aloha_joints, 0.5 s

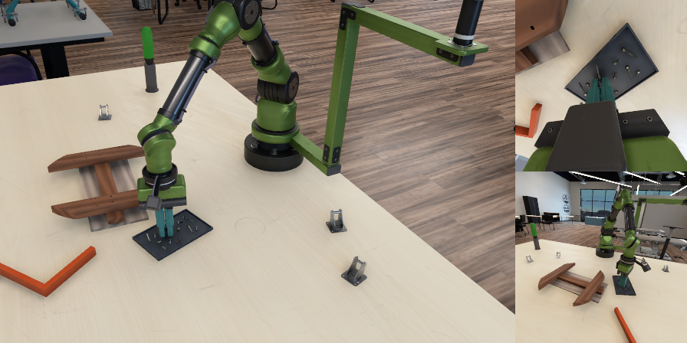R joints -33 37 -8 101 -6 50 114, 386 200 22, -1 0 -100, -96 28 1, 6. Camera 602 977 674, -42 -74 -54, -88 47 3
[-0.583, 0.639, -0.141, 1.764, -0.103, 0.881, 1.995, 0.06]

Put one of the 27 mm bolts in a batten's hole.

[-0.292, 0.552, -0.066, 1.722, -0.034, 1.115, 1.591, 0.00]
